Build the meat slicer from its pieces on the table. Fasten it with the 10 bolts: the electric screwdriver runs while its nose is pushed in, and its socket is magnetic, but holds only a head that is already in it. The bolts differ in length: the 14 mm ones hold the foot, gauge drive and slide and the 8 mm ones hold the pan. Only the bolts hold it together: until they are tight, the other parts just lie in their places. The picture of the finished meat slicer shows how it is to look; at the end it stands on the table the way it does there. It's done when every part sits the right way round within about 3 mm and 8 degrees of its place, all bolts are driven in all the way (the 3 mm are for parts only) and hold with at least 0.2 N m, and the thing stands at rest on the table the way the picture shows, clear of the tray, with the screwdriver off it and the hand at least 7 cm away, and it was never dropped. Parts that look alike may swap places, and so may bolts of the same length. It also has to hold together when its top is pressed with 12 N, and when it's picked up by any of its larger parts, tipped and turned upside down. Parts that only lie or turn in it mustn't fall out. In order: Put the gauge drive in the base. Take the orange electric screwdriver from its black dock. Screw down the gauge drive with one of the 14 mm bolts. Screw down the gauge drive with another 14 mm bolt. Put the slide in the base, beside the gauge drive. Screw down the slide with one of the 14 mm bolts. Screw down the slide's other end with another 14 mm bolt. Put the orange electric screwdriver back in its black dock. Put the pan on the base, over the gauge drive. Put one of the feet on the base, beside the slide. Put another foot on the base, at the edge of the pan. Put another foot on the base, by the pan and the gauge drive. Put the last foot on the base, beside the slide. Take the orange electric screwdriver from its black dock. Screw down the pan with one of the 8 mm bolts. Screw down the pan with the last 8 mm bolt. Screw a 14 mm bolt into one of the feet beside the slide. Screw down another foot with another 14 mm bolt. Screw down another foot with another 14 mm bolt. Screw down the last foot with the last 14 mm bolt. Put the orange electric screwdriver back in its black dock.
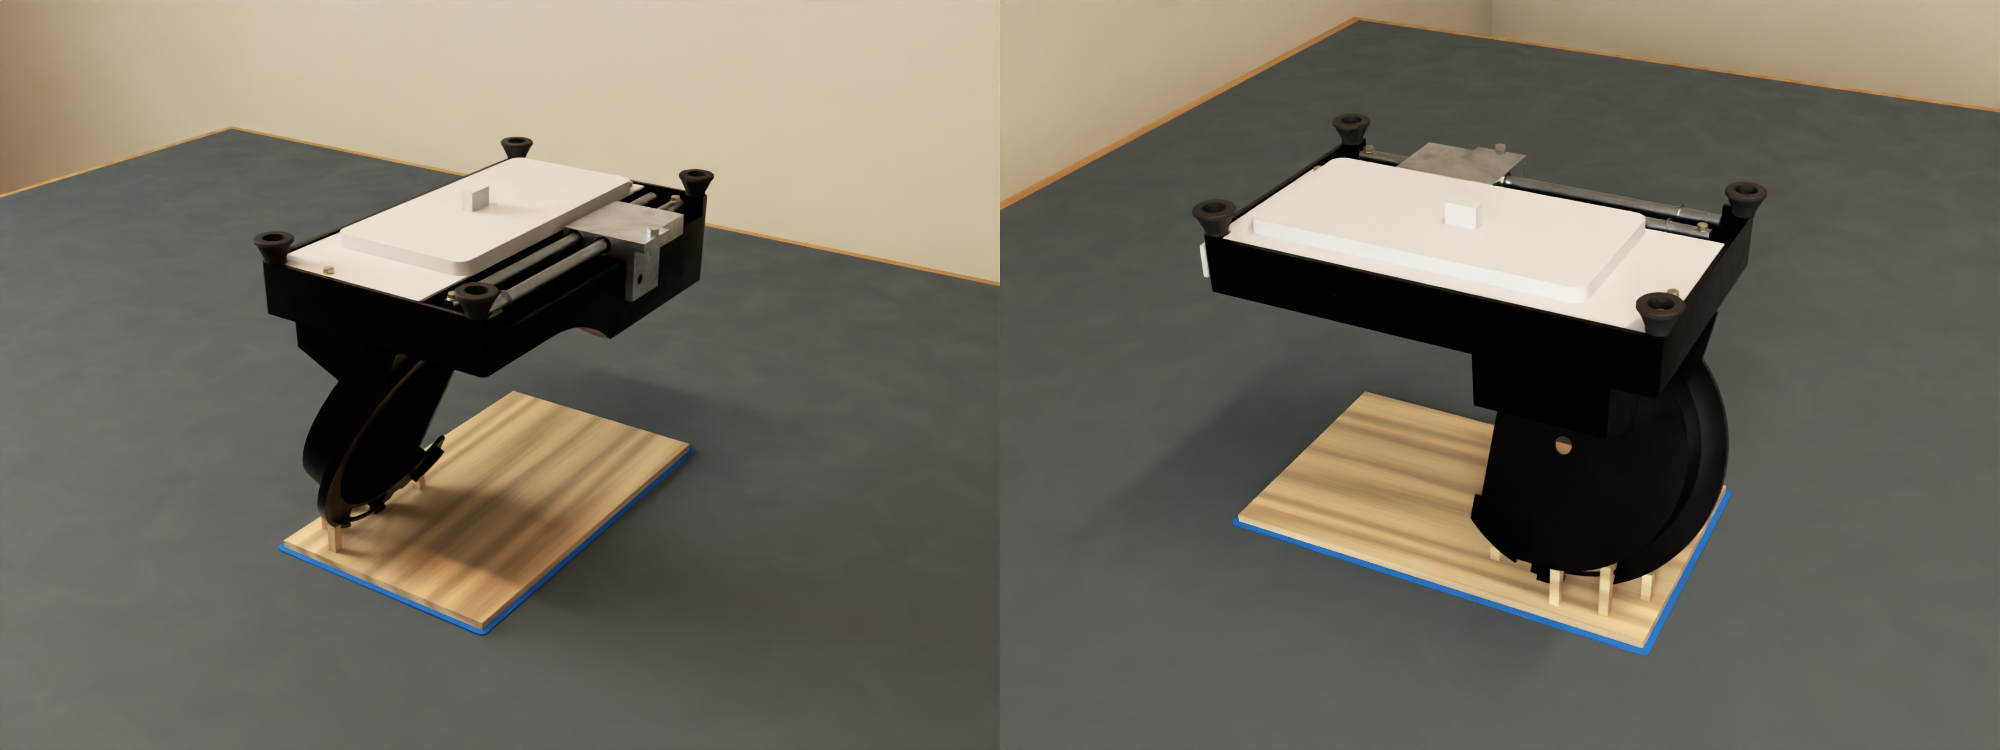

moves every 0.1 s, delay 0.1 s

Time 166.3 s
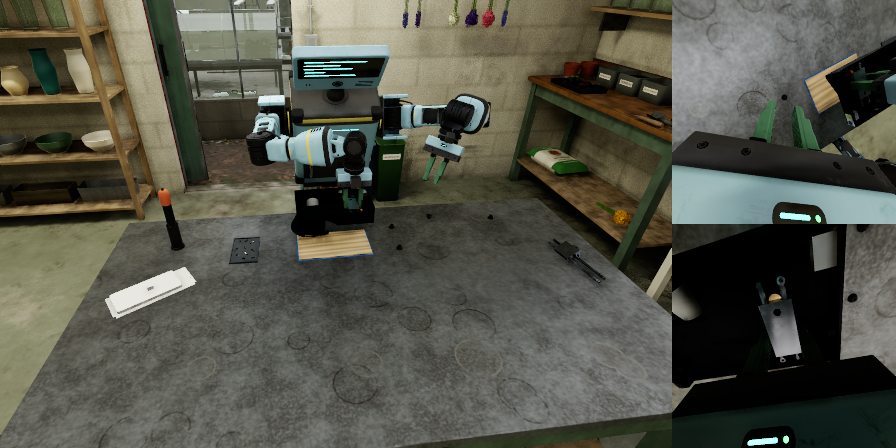C532 R510665536501600498599499514037e434621554 L571638529467591475416484552024e625609607

R500502500500500497500
R500502500498501503500
R500502500499501508500
R500501500500500509500
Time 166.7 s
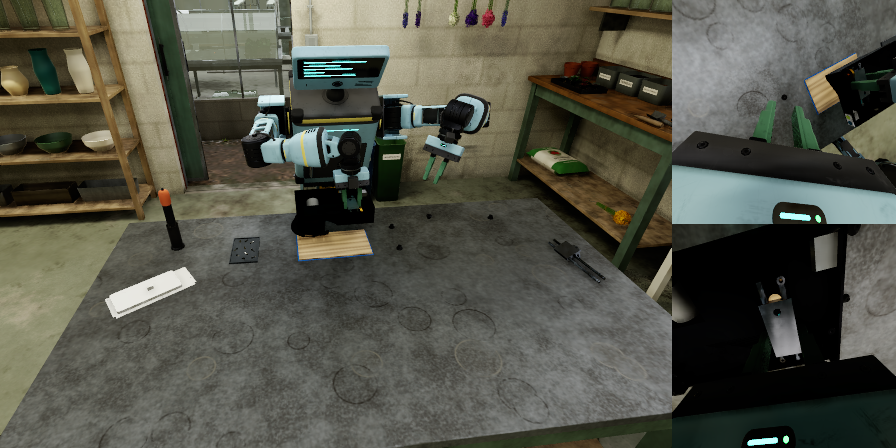C532 R510666536504600497599496515037e433621554 L571638529467591475416484552024e625609607

R500501500500500503500
R500502500501500496500
hold
hold
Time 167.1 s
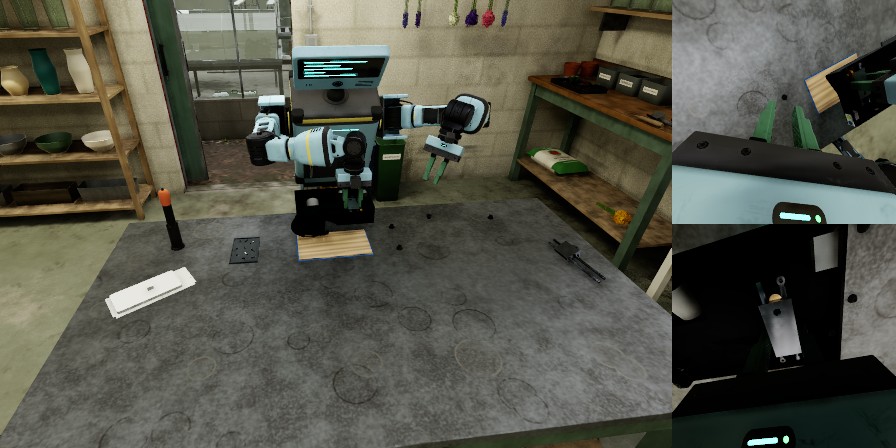C532 R510666536500600497599501515037e435621554 L571638529467591475416484552024e625609607

hold
hold
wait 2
Re502513499
hold
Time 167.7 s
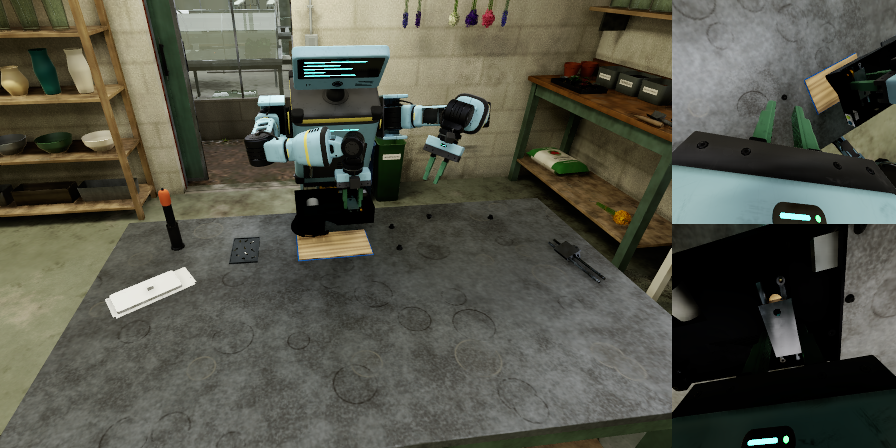C532 R510666536501600497599500515037e435621554 L571638529467591475416484552024e625609607

hold
hold
hold
hold
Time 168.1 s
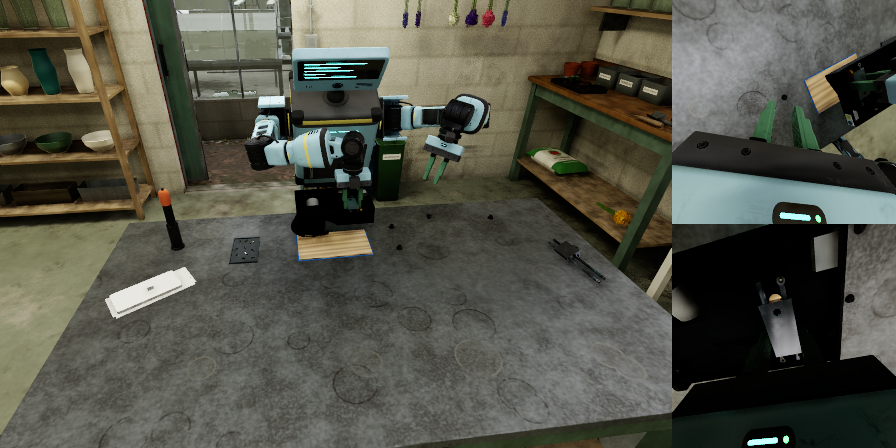C532 R510666536501600497599500515037e435624554 L571638529467591475416484552024e625610607

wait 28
R500501500
R501500500
R501498500
R501497500
R500497500500501500500
hold
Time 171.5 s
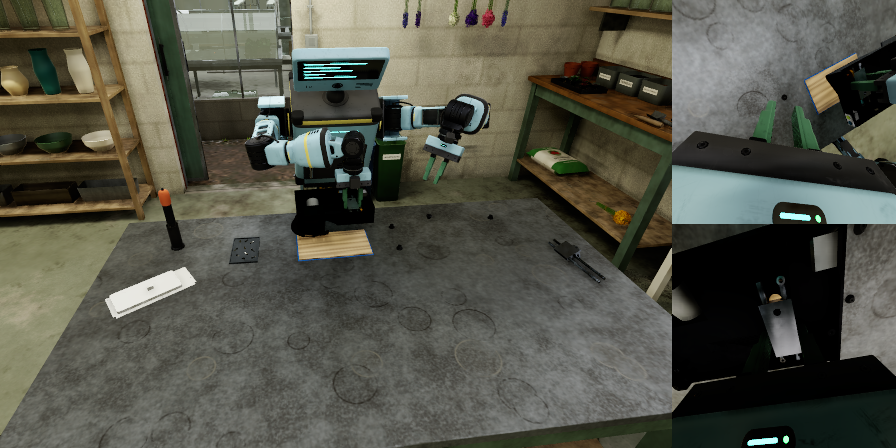C532 R510665536500600498599500515037e436624554 L571638529467591475416484552024e625610607

R500500500
R500501500
hold
hold
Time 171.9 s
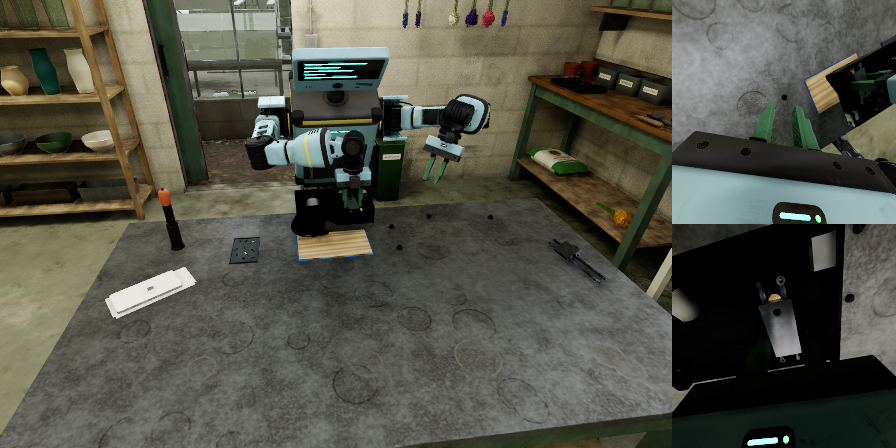C532 R510665536500600498599500514037e436624554 L571638529467591475416484552024e625610607

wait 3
R500499500
R501498500
hold
R500499500
hold
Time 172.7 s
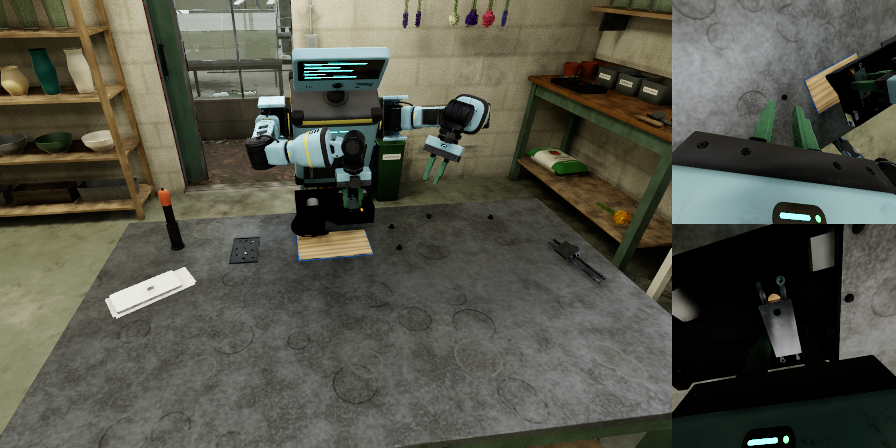C532 R510665536500600498599500514037e436623554 L571638529467591475416484552024e625610607

R499500500
hold
R500500500
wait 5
R500499500
R499498500
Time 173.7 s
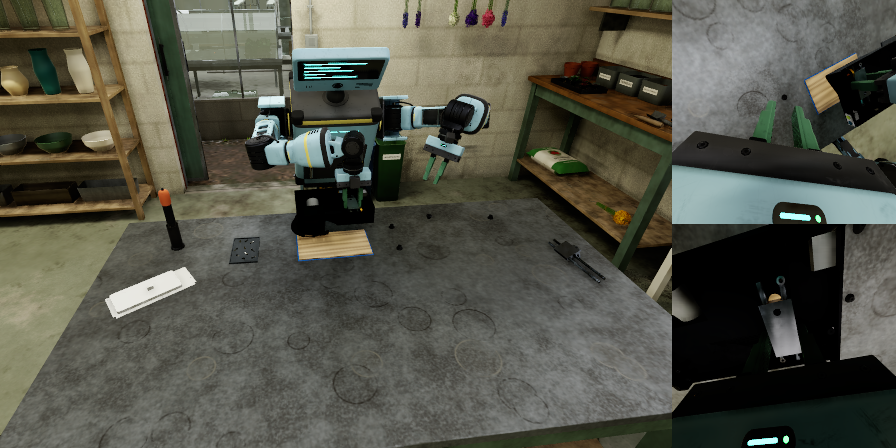C532 R510665536500600498599500514037e436624554 L571638529467591475416484552024e625610607

R499498501
hold
R500500501
R500501500
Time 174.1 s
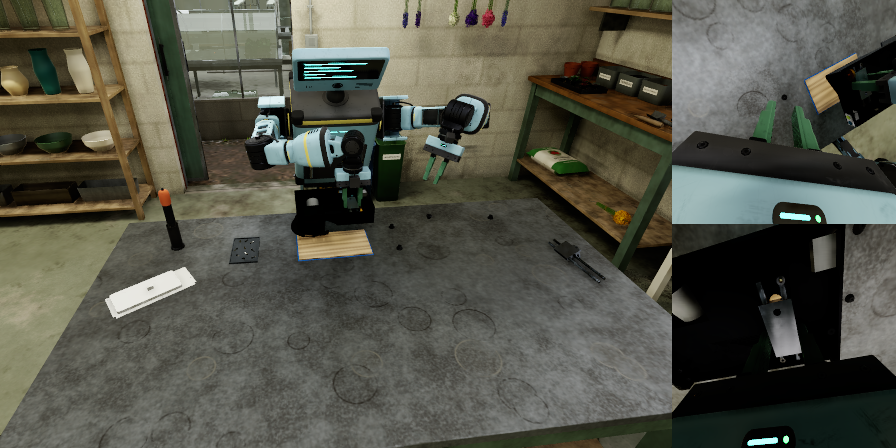C532 R510665537500600498599500514037e435623554 L571638529467591475416484552024e625610607

hold
hold
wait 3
R500500500501500500500
hold
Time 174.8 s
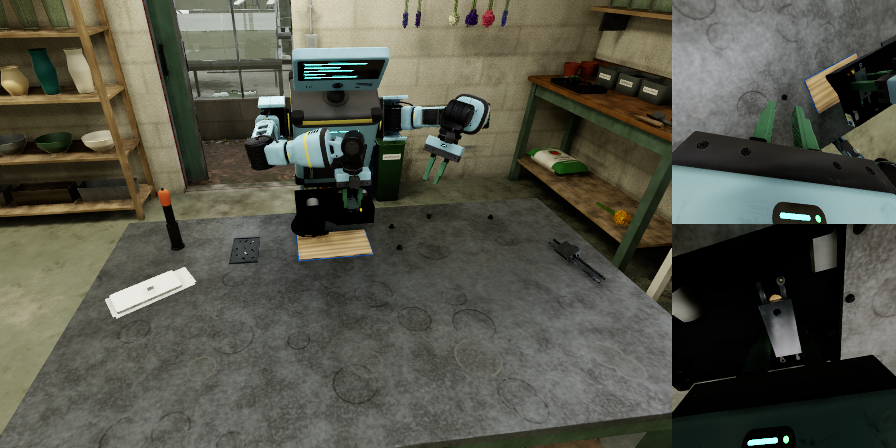C532 R510665537500600498599500514037e435624554 L571638529467591475416484552024e625610607

R500501500501500497500
R500502501501500494500
R499502501499500496500
R499501501498501502500
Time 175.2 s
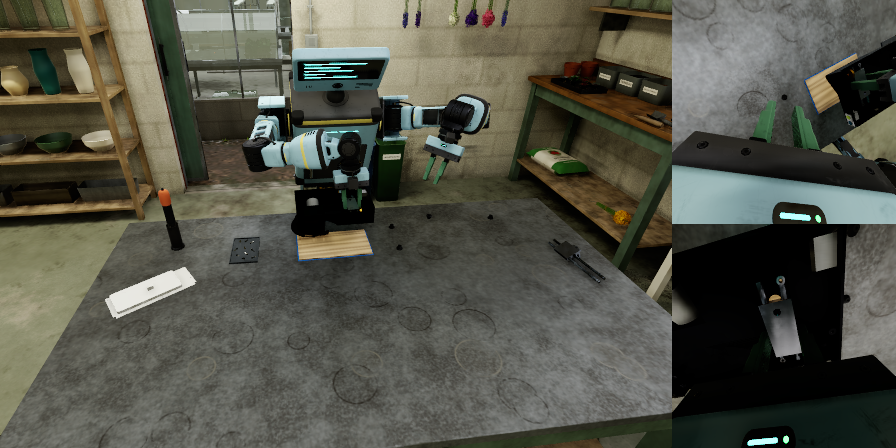C532 R510666537506600499599494514037e433625554 L571638529467591475416484552024e625610607

R499502500499500507500
R499502500500499510500
R499501500500500507500
R499502501501501502500
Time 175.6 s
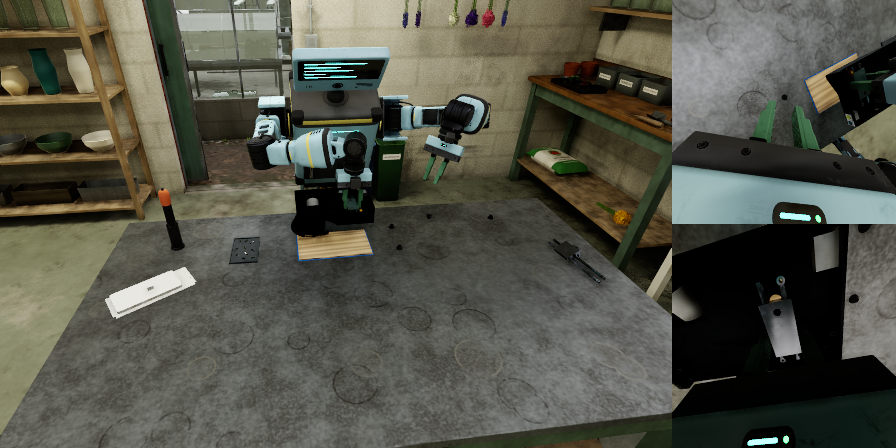C532 R510666536496600497599504514037e437623554 L571638529467591475416484551024e625610607

R499502501501500496500
R500502501500500491500
R500502500500500492500
R499502500502500496500
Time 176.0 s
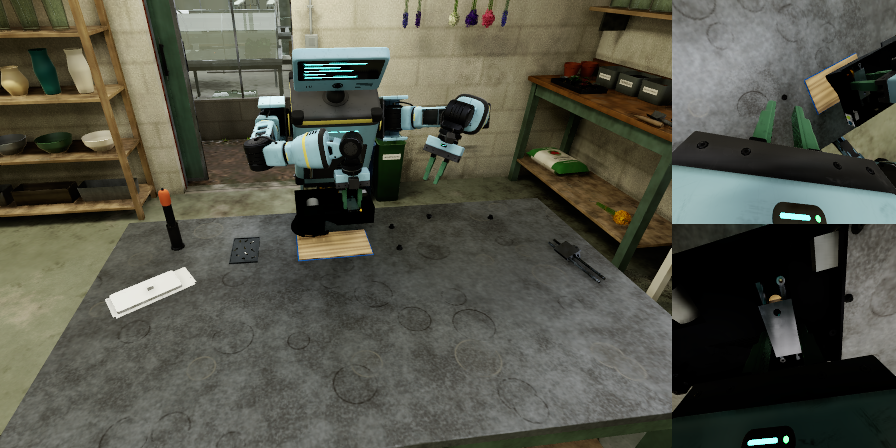C532 R510666536505600498599495514037e433625554 L571638529467591475416484552024e625610607

R499502501502500502500
R499502501501500508500
R499502501499500509500
R499502501498500507500
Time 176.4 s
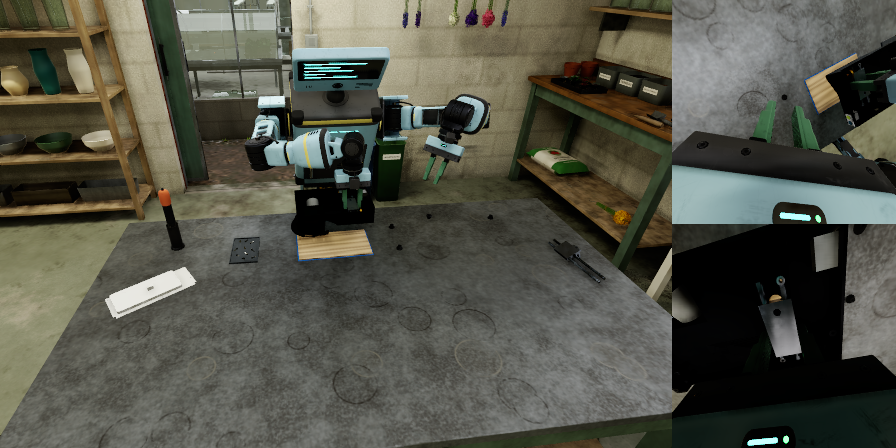C532 R510666536499600498599501514037e435624554 L571638529467591475416484551024e625610607

R499502500499500501500
R500502500501501495500
R499502501503500492500
R499502501503500492500
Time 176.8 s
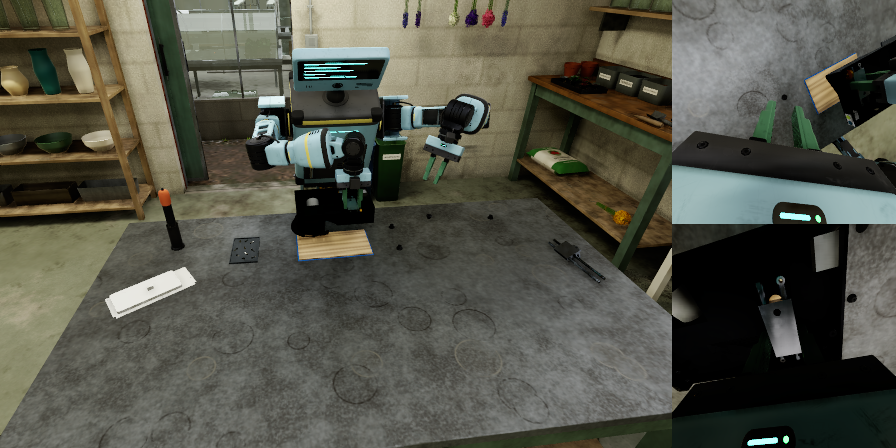C532 R510666536501600498599499514037e436624554 L571638529467591475416484552024e625610607

R499502501501500497500
R499503500499501503500
R499502500498501507500
R499502500499500509500
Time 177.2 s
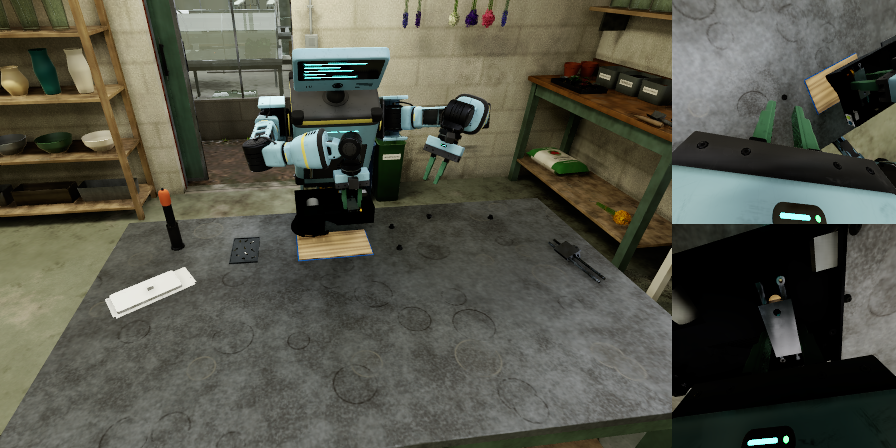C532 R510666536503600498599498514037e434625554 L571638529467591475416484551024e625610607

R499502500500500505500
R499502501501500498500
R499502501501500496500
hold
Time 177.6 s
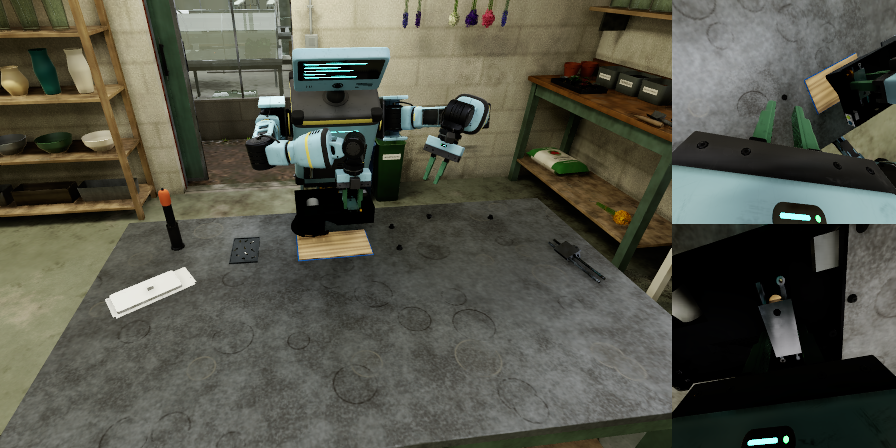C532 R510666536500600498599500514037e436624554 L571638529467591475416484552024e625610607

hold
hold
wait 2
Re500506500
hold
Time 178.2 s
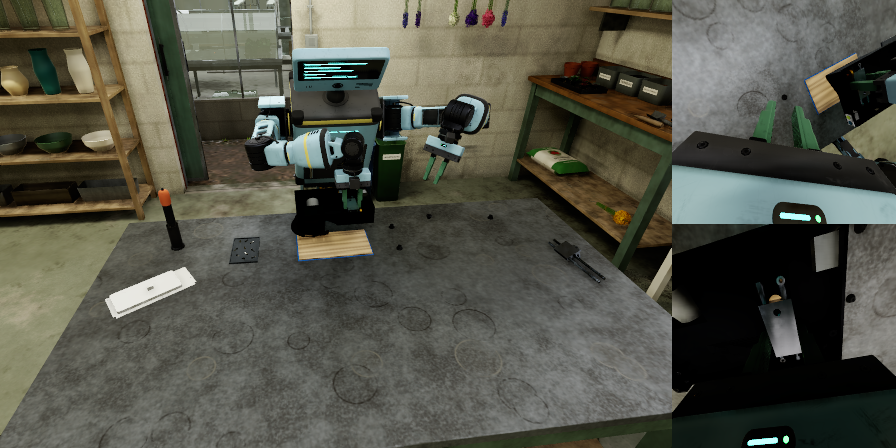C532 R510666536501600497599500514037e435624554 L571638529467591475416484552024e625610607

hold
hold
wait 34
R500501501500500500514
R500501500500500500505
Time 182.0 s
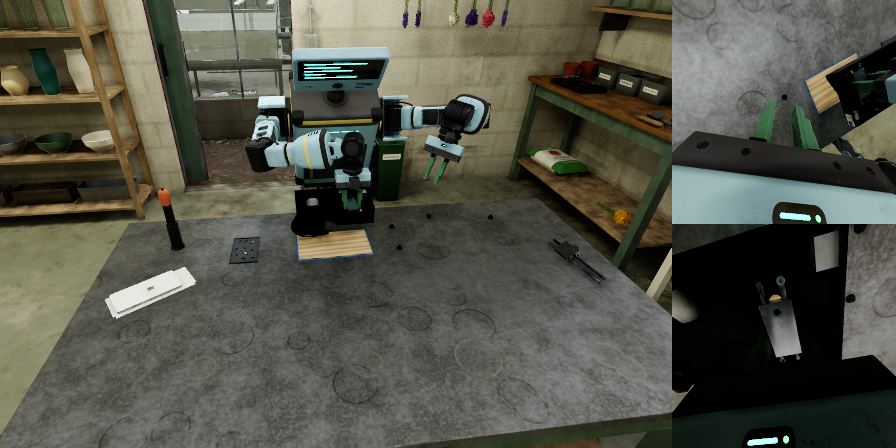C532 R510666536501600498599500514037e435625554 L571638529467591475416484552024e625610607

hold
R500498500
R501495500500500500503
R501490500
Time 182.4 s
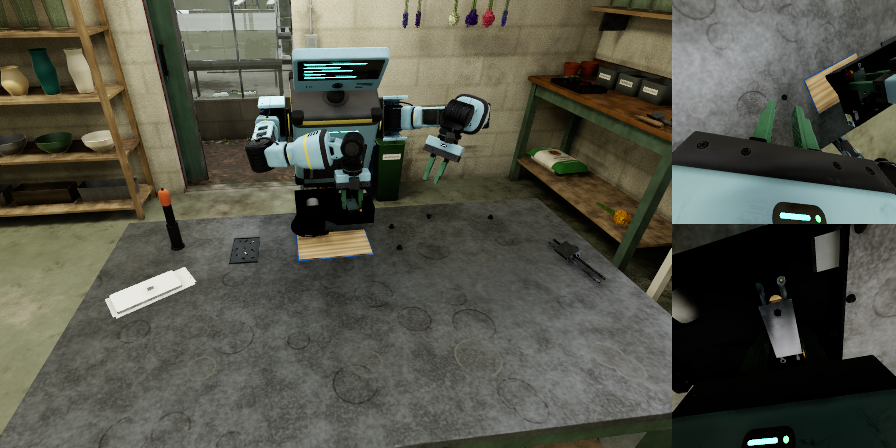C532 R510666537501600497599500514042e436625554 L571638529467591475416484552024e625610607

R500486501e500487501
R500479501e500477501
R500472499 Le500500500
R499468499e502473504
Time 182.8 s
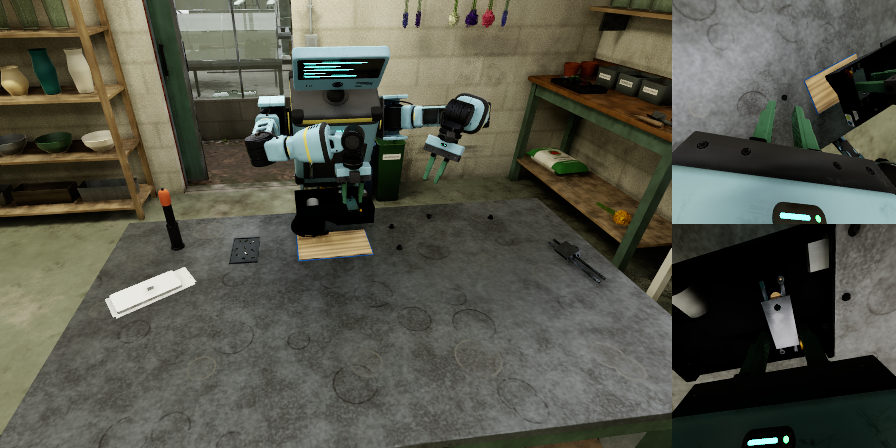C532 R510659537501600497599500514042e436619554 L571638529467591475416484552024e625610607

R500464499e502469505 Le500496500
R500475500
R500484500e502485504
R501488499 Le499499500
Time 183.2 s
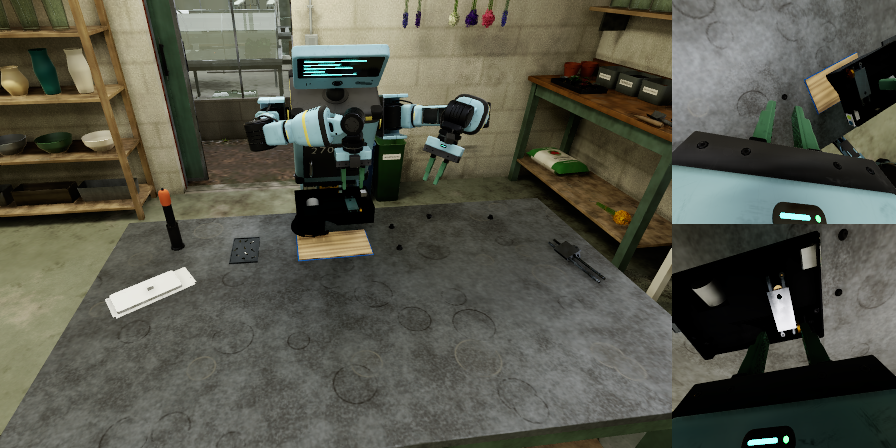C532 R510647537500600498599500514045e437609556 L571639529467591476416483551024e625610607

hold
hold
R499502500
hold
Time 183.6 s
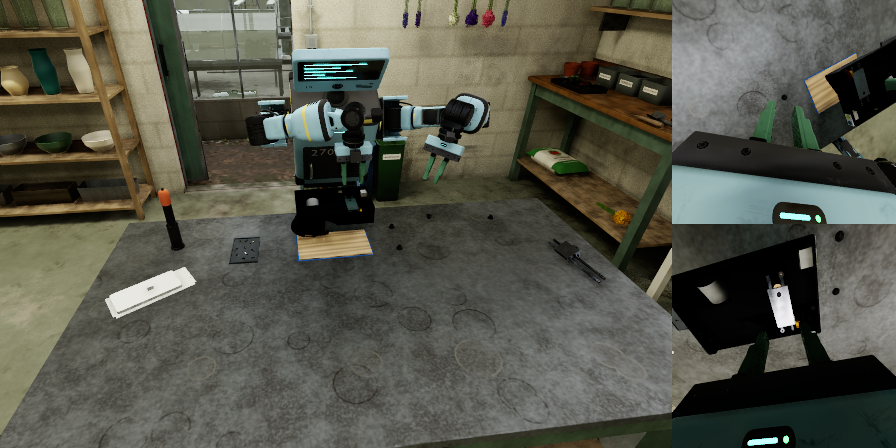C532 R510643536501600497599500514045e437605557 L571638529467591475416484552024e625609607

R500500500 L500500500
hold
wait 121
B499498500
B498495500
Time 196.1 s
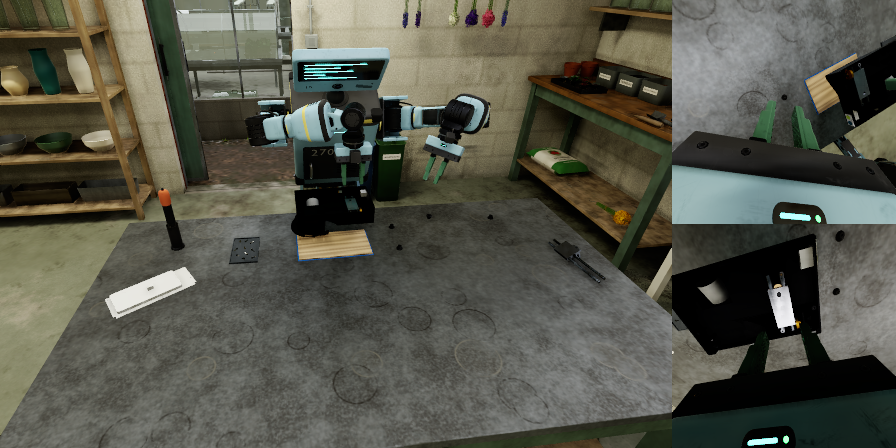C532 R510644536501600497599500514045e437605556 L571638529467591475416484552024e625609607

B497492500
B497489500
B496486500
B494483500
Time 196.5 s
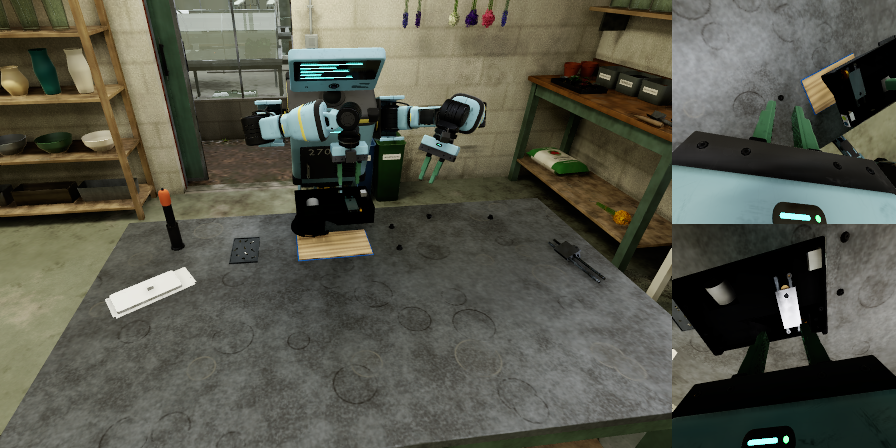C532 R506644537501600497599500514045e433605557 L567638530467591475416483552024e622609607

B493481500
B493479500
B492477500
B491474500
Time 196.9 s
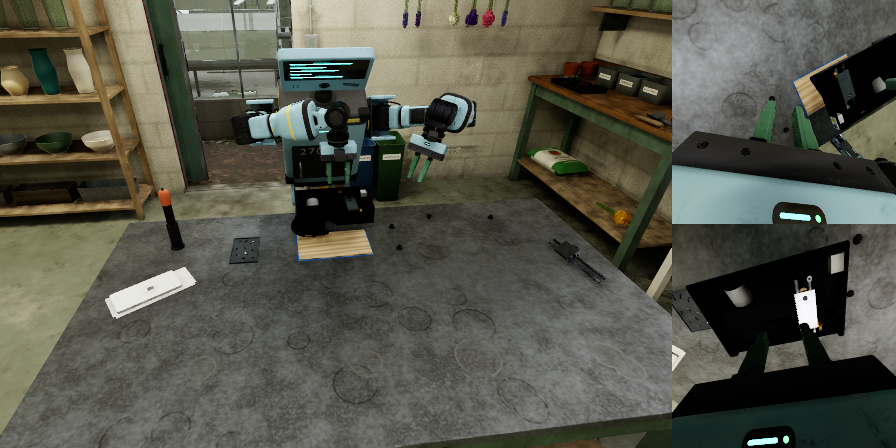C532 R497644539501600497599500514045e425605559 L557638532467591475416484552024e613609609

B491472500
B490471500
B489469500
B489467500
